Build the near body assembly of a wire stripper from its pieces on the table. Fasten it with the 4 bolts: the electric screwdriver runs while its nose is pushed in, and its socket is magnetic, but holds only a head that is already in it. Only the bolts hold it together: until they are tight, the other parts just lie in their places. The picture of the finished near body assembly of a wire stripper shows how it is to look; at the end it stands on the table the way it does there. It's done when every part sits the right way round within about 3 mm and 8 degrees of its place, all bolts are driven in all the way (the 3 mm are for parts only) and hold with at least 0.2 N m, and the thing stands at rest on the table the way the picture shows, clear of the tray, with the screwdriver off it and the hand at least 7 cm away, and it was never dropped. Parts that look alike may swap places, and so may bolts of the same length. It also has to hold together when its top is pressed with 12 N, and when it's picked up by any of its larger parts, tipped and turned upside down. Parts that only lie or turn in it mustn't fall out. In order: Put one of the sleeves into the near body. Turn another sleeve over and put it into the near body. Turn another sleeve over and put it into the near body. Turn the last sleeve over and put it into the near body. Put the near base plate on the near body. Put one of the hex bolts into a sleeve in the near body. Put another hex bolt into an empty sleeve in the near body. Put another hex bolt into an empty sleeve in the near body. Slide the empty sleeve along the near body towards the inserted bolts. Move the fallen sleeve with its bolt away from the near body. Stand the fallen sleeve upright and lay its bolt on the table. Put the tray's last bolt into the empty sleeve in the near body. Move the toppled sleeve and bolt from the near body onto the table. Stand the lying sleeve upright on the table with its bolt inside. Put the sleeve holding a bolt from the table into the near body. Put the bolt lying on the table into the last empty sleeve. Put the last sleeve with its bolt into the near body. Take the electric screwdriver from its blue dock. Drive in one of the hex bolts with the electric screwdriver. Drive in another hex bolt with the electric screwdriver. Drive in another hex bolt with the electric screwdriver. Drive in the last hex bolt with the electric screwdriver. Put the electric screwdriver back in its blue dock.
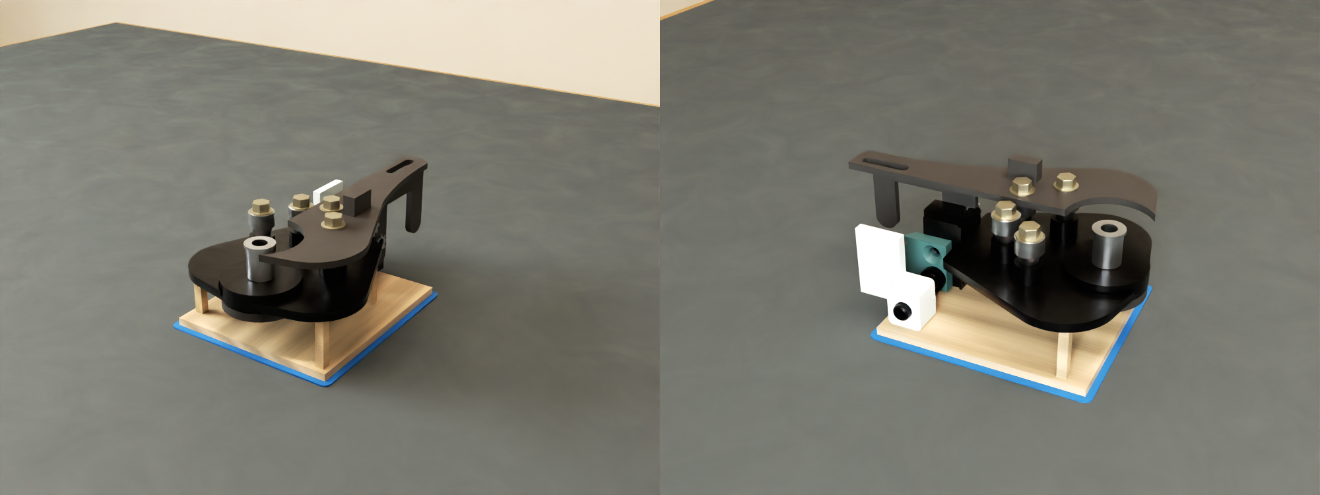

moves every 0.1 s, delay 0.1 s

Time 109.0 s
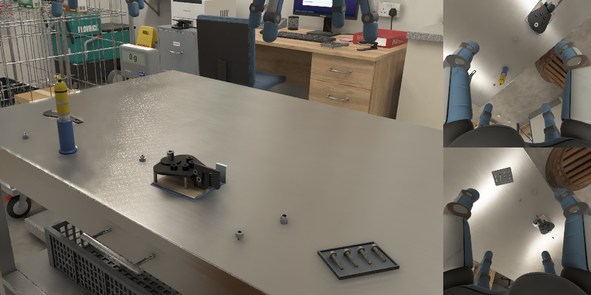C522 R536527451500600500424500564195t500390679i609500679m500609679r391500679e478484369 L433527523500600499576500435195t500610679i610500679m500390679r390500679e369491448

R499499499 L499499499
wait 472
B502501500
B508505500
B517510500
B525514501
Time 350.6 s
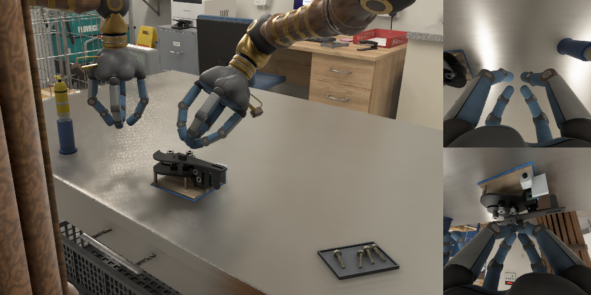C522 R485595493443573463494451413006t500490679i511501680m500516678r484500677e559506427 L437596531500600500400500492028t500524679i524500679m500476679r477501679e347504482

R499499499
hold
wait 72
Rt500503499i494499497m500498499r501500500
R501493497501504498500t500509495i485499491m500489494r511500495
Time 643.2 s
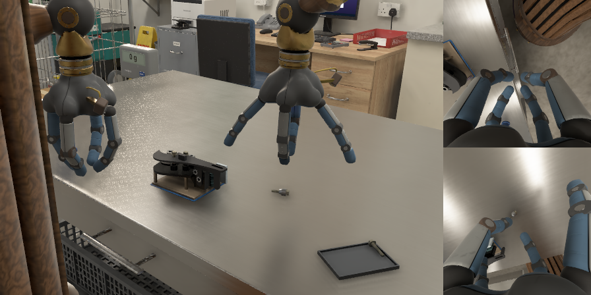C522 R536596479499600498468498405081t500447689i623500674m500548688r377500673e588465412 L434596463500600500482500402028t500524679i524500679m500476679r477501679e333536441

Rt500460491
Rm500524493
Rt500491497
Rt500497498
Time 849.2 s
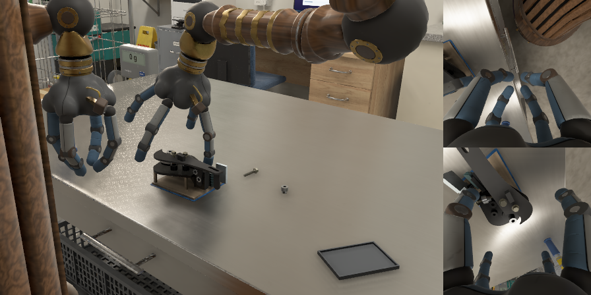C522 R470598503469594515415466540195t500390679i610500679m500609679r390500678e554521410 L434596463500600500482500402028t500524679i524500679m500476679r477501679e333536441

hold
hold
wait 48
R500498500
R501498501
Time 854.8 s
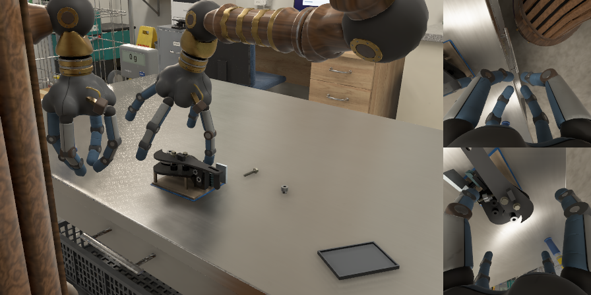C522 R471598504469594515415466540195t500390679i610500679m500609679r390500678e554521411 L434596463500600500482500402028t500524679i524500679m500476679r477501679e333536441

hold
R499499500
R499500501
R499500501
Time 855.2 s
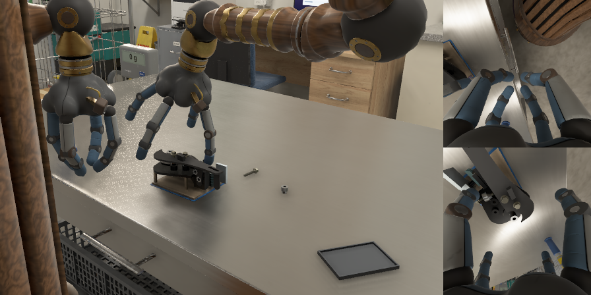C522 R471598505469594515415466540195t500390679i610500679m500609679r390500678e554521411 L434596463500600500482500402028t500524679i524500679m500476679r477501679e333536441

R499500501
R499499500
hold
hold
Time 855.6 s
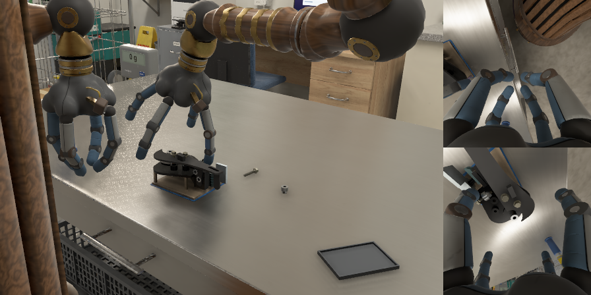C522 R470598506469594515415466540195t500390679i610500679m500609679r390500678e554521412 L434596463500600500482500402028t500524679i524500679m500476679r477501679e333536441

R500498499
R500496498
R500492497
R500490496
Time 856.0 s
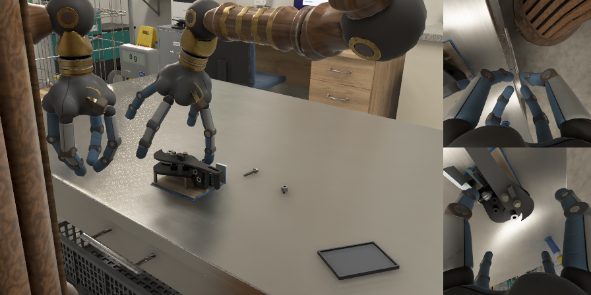C522 R471596505469594515415466540195t500390679i610500679m500609679r390500678e555520411 L434596463500600500482500402028t500524679i524500679m500476679r477501679e333536441

R500489496
R500490497
hold
R499498499
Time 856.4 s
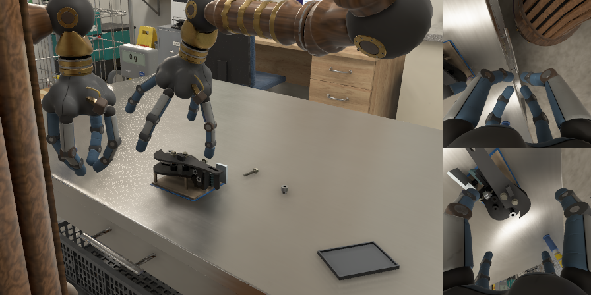C522 R471593504469594515415466540195t500390679i610500679m500609679r390500678e556519411 L434596463500600500482500402028t500524679i524500679m500476679r477501679e333536440

hold
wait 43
R500497499t500504500i496500500m500496500r506500501
R500490499t500505500i495500500m500495500r507500501
R500484499t500508500i492500500m500492500r509500501
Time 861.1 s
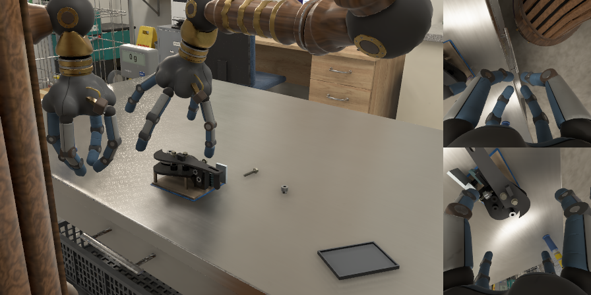C522 R471592504469594515415466540195t500392679i607500679m500607679r393500679e556519411 L434596463500600500482500402028t500524679i524500679m500476679r477501679e333536441

R499482499t500510500i489500500m500489500r512500500
R500483498t500509500i488500500m500489500r511500500
R503485498499501500500t500507500i489500500m500489500r511500500e505492506
R505488498496503500500t500505500i489500500m500489500r511500500
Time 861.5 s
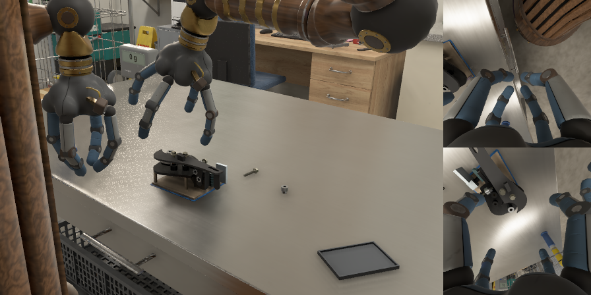C522 R471585504469594515415466540171t500404680i594500679m500594679r407500679e558516412 L434596463500600500482500402028t500524679i524500679m500476679r477501679e333536441

R505492498491507499500t500505499i488500500m500489500r511500500
R505495499487510499500t500507499i488500500m500489500r511500500
R505496498486511499500t500508500i488500500m500489500r511500500
R507497498486511498500t500509500i488500500m500489500r511500500
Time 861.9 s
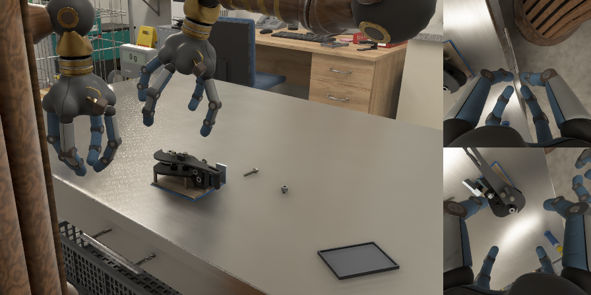C522 R474581503472596505420474554150t500412679i581500679m500581679r420500679e557514418 L434596463500600500482500402028t500524679i524500679m500476679r477501679e333536441

R508498497486511498500t500509500i488500500m500489500r511500500
R508498497485512499500t500509500i488500500m500489500r512500500
R509500497485512499500t500509500i488500500m500488500r512500500
R509501498486511499500t500509500i488500500m500488500r512500500
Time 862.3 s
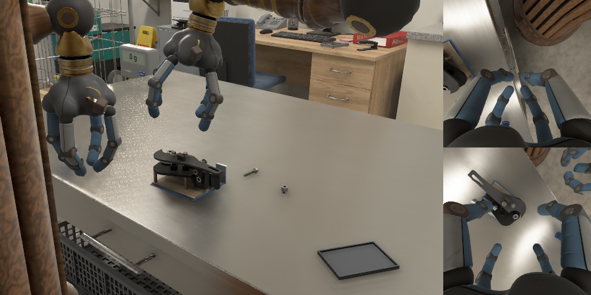C522 R478581502473596488432490572126t500423679i566500679m500568679r433500679e554513424 L434596463500600500482500402028t500524679i524500679m500476679r477501679e333536441

R509502498486511499500t500510500i488500500m500488500r512500500
R509504497486511498500t500512500i488500500m500488500r513500500
R509507496486511498500t500512500i488500500m500487500r513500500
R510509496486512498500t500512500i488500500m500487500r513500500e493497513
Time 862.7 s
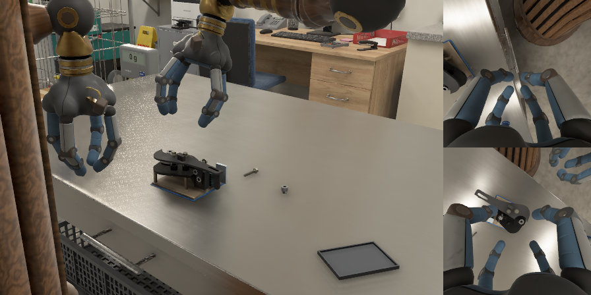C522 R482583501472592473445508583098t500436679i552500679m500554679r448500679e551513428 L434596463500600500482500402028t500524679i524500679m500476679r477501679e333536440

R510510497486512499500t500512500i487500500m500487500r513500500
R510511497486512499500t500512500i487500500m500487500r513500500
R508512496486511499500t500513500i487500500m500487500r513500500
R508511496486511498500t500513500i487500500m500486500r514500500
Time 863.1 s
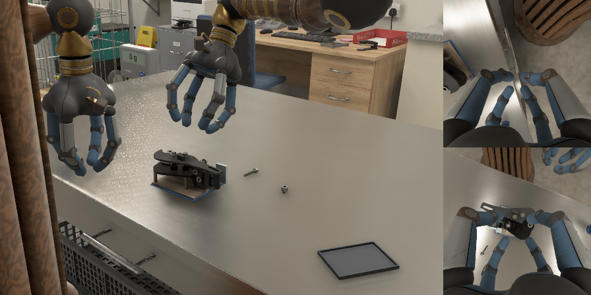C522 R487587499467585459462528588068t500451679i538500679m500539680r463500680e548513432 L434596463500600500482500402028t500524679i524500679m500476679r477501679e333536440

R507511497486511498500t500513499i487500499m500486499r512500499
R506513498488510499500t500513500i493500499m500493499r507500499
R504518498494505499500t500512500i495500499m500495499r504500499
R502522498t500511500i498500500
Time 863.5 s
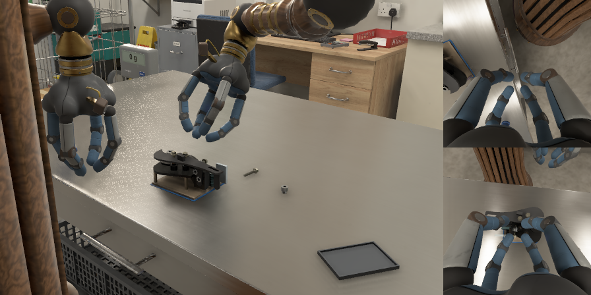C522 R490593498461576448476546586038t500468679i525500679m500525679r475500679e543514436 L434596463500600500482500402028t500524679i524500679m500476679r477501679e333536440

R500521499t500503498i492500497m500491497r508500497e491500507
R499517500t500509494i482500491m500481491r518500491
R500508500t500515490i474500484m500473484r526500484
Rt500514492i479500487m500479487
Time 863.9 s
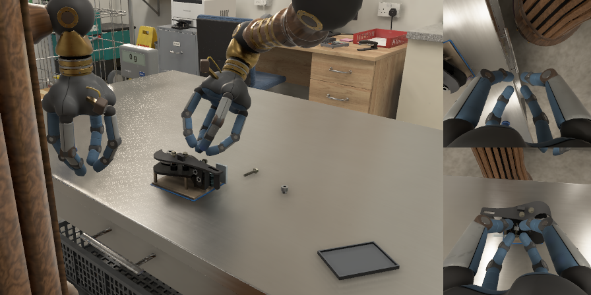C522 R490602498462576448476546585015t500478675i513500674m500513674r487500674e540514438 L434596463500600500482500402028t500524679i524500679m500476679r477501679e333535440

Rt500508496r514501491
R499499498500501500500t500504498i489502493m500488492r511502493
Rt500503498i490502494m500489493r511502494
Rt500502499i491502495m500490494r509502495
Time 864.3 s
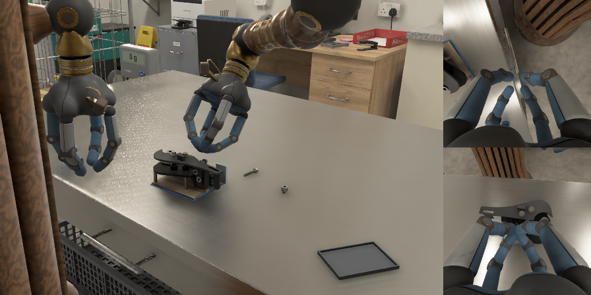C522 R490602498461576448476546586005t500484672i509498671m500509672r491498671e540514437 L434596463500600500482500402028t500524679i524500679m500476679r477501679e333535440

R500499500i492502495m500491494r508502495
Rt500502499i493502496m500492495r507502495
Rt500501499i494502496m500493495r506502496
Rt500501500i495502497m500494496r506502497
Rt500501500r505502497
Rt500501500
Rt500500499i496502498m500494497
Rt500499500i497502498m500495497r504502498
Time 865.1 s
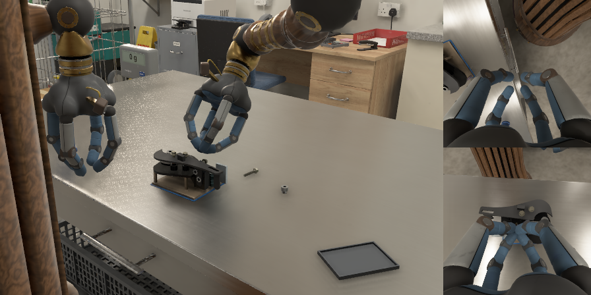C522 R490602498461576448476546586009t500482673i509498672m500511672r490498672e540514438 L434596463500600500482500402028t500524679i524500679m500476679r477501679e333535440

Rm500496497r503502498
Ri497502498m500496497
Rt500499501i499502500m500498499r501502499
Rt500491505i513502506m500511505r488502506
Rt500493505i513502506m500512506r487502506
Rt500496502i506501503m500505502r494501503
Rt500505498i493501497m500492497r507500497
Rt500511494i483500491m500482491r517500491
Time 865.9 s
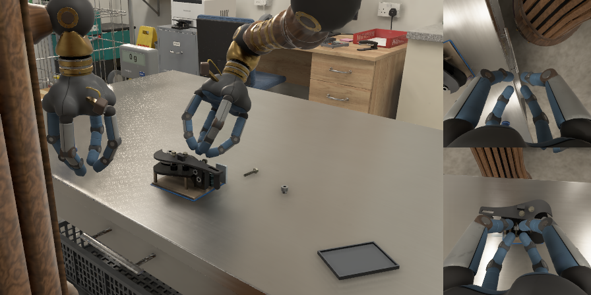C522 R490602498461576448476546586025t500475677i519500677m500520677r481500677e540514438 L434596463500600500482500402028t500524679i524500679m500476679r477501679e333535440

Rt500511494i483500490m500483490r517500490
Rt500506496i491500494m500491494r509500494
Rt500493506i513502507m500513507r486502507
Ri514502507m500513507r486502507
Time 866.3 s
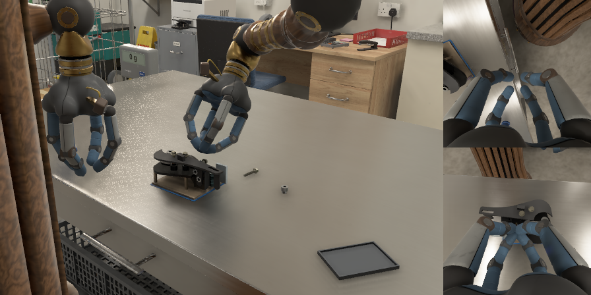C522 R490602498461576448476546586007t500484673i510498672m500510672r490498672e540514438 L434596463500600500482500402028t500524679i524500679m500476679r477501679e333535440

hold
hold
hold
Rm500501500
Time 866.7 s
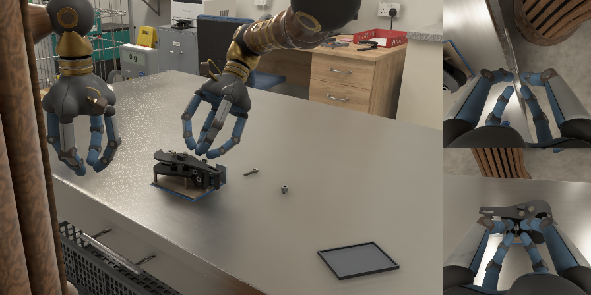C522 R490602498461576448476546586027t500477679i523500679m500523679r477500679e540514438 L434596463500600500482500402028t500524679i524500679m500476679r477501679e333535440

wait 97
R501501499499500504500
R504504498497501510500
R505505499497501512500
R505505499497501512500
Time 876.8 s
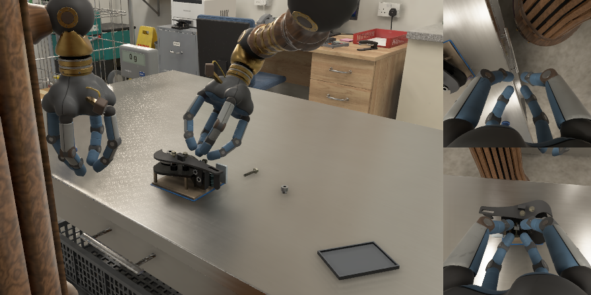C522 R491603498454571446473546584027t500477679i523500679m500523679r477500679e537515439 L434596463500600500482500402028t500524679i524500679m500476679r477501679e333535440

R503504499498501508500
R501503499499501503500
R499502499
R499502499
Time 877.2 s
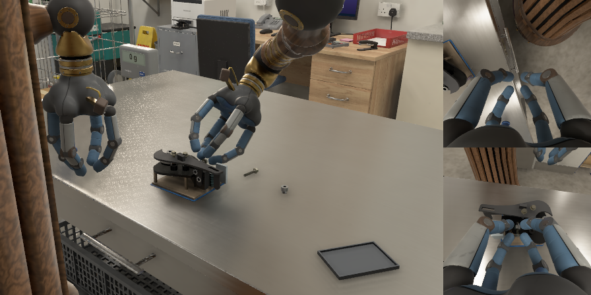C522 R492605498446564445469546583027t500477679i523500679m500523679r477500679e534514442 L434596463500600500482500402028t500524679i524500679m500476679r477501679e333535440

R499502498
R499501498
hold
hold
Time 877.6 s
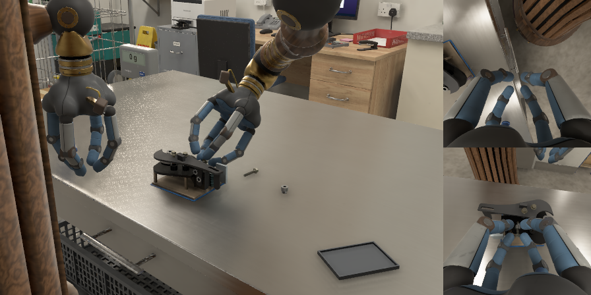C522 R492606498447564445469546583027t500477679i523500679m500523679r477500679e534515442 L434596463500600500482500402028t500524679i524500679m500476679r477501679e333535440

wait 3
R499500499t500506500i496500500m500495500r505500500
hold
R499500500t500506500i495500500m500495500r505500500
Rt500506500i495500500m500494500r506500500
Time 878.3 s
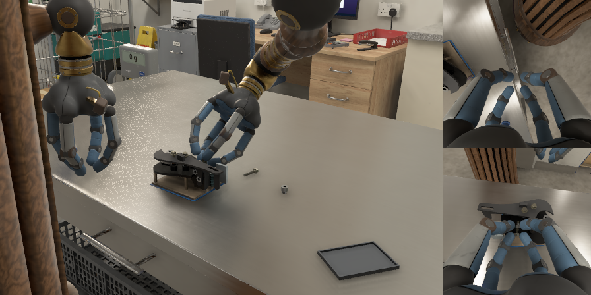C522 R492606498447564445469546583018t500482679i520500679m500520679r480500679e533515442 L434596463500600500482500402028t500524679i524500679m500476679r477501679e333535440

R499500500t500506500i495500500m500499500r501500500
Rt500506499i495500500m499500499
R499499499t500506500i495500500r499501499
Rt500505500i495500500
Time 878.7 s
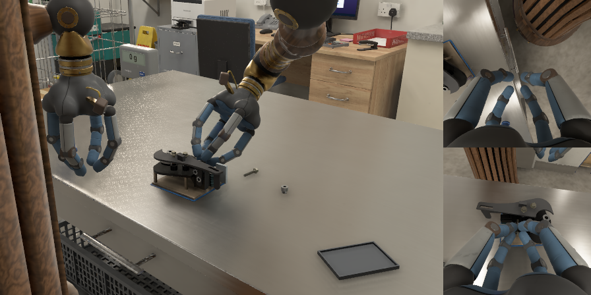C522 R492607498447564445469546583010t500489679i515500679m501518679r481499680e533514443 L434596463500600500482500402028t500524679i524500679m500476679r477501679e333535440

Rt500505500i494500500
Ri493499499
Ri496499498m499499499r502501499
Rt500504497i494499496m499496498r505501498
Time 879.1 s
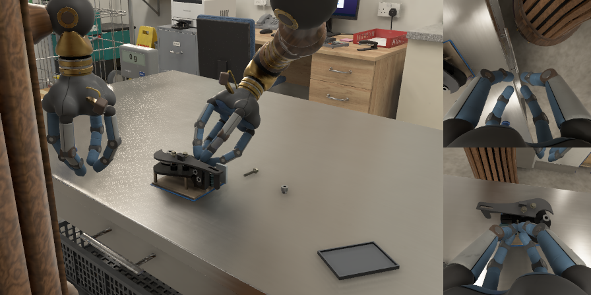C522 R492606498447564445469546583007t500492680i513501681m501519679r481499679e533514443 L434596463500600500482500402028t500524679i524500679m500476679r477501679e333535440

R499498499
R499497498t500504497i493498496m499495498r505501498
Rm499496499
Rt500504499
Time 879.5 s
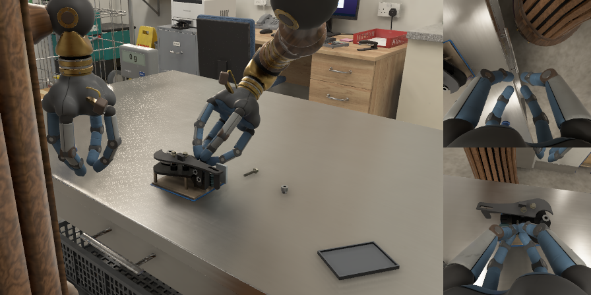C522 R492606498447564445469546583005t500493679i512503680m501517678r483499678e533515442 L434596463500600500482500402028t500524679i524500679m500476679r477501679e333535440

hold
hold
hold
hold
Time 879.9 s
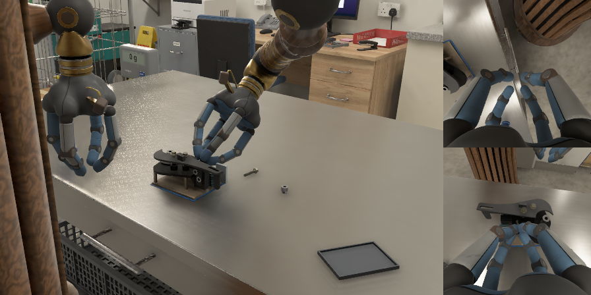C522 R492606498447564445469546583004t500494679i512503680m501517679r483499678e533515443 L434596463500600500482500402028t500524679i524500679m500476679r477501679e333535440

R501497501498500501500
R503495503497500502500
R505491505495499502500t500503498
R505488506494499501500
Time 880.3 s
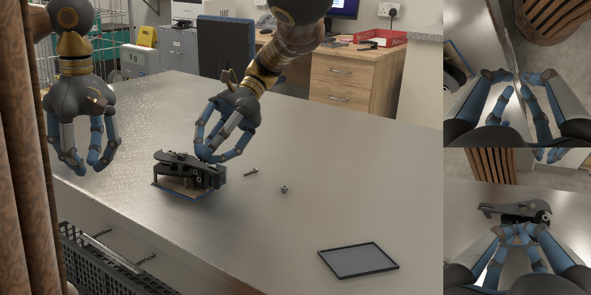C522 R493605499445561443468548582004t500494679i512503680m501517679r483499678e529511449 L434596463500600500482500402028t500524679i524500679m500476679r477501679e333535440

R503484506494499500500
R502481503494497498500
R503481498495493497500
R506482493496489497500
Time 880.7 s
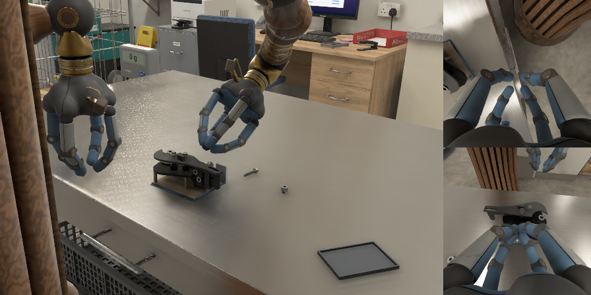C522 R495598502448556436466556576002t500494679i512503680m500515678r484500678e521505458 L434596463500600500482500402028t500524679i524500679m500476679r477501679e333535440

R513488486497485497500
R518494480499482499500
R521499475500481500500
R522501473500481500500e518503490
